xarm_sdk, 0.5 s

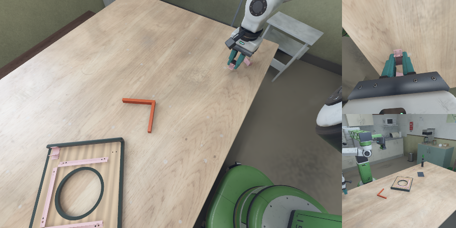R 510 -384 76, 0 0 -100, 98 -18 0, 21. Base. Head -57 63. Camera 476 142 533, 24 -38 -89, -84 -54 0
arm.set_servo_cartesian([509.9, -383.7, 76.2, -179.8, -0.2, 79.7])
arm.set_gripper_position(192)
base.move(0.0, 0.0, 0.0)
head.move(-57.3, 63.3)

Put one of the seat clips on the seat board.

arm.set_servo_cartesian([575.4, -295.8, 92.2, -179.8, -0.2, 88.9])
arm.set_gripper_position(146)
